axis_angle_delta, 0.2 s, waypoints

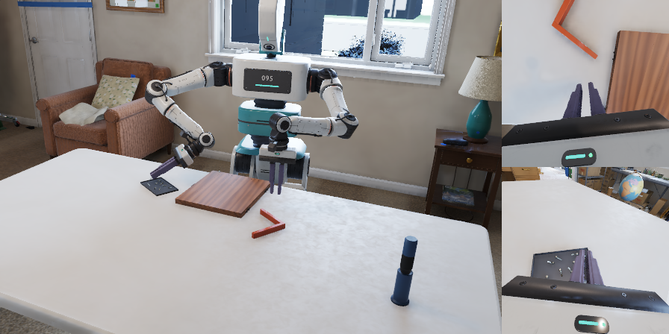R 442 -401 36, 43 -75 -51, -87 -50 1, 6. L 523 115 70, 0 -1 -100, 2 -100 1, 16. Base. Camera 2025 326 767, -91 -19 -37, -21 98 3

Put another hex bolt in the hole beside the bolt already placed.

right position: -0.6 1.4 1.8; rotation: 0.04 0.51 0.86 8.9; gripper: 0.0
left position: 0.0 0.0 0.0
base: 0.0 0.0 0.0
